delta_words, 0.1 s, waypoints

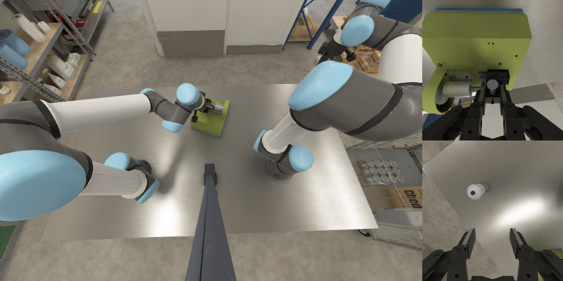R 549 530 619, -1 100 0, -46 0 -89, 56. L -45 649 478, 15 88 45, -95 0 31, 21. Camera 840, 0 92 39, 100 0 0

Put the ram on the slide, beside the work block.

R right 60 down 10 away 10 ccw 3 L right 4 down 16 near 2 tipaway 1 tipright 1 close 21
